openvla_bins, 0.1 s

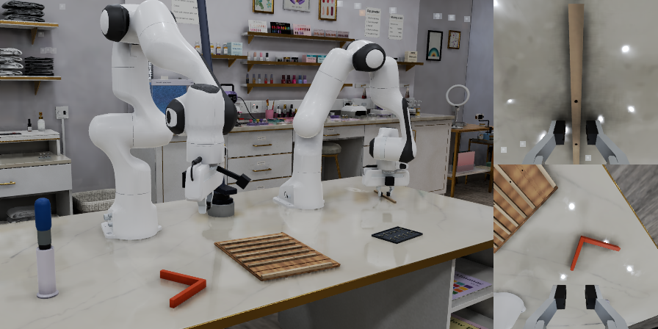R -99 99 1210, -2 98 18, -21 18 -96, 22. L 594 125 2173, -1 98 17, 99 -1 14, 24. Camera 509, 1 -98 -17

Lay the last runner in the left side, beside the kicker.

128 128 128 128 128 128 72 128 128 128 128 127 128 0
